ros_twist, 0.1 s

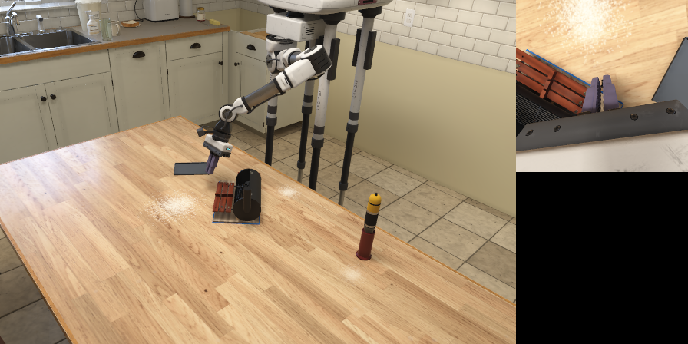R 743 159 89, 40 -1 -92, -3 -100 -1, 6. Base. Camera 1571 1298 891, -60 -63 -50, -74 67 4

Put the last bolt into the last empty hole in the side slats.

twist: {linear: {x: 0.056, y: 0.092, z: 0.002}, angular: {x: 0.02, y: 0.25, z: -0.66}}
gripper: {position: 0.004}
cmd_vel: {linear: {x: 0.000, y: 0.000}, angular: {z: 0.00}}
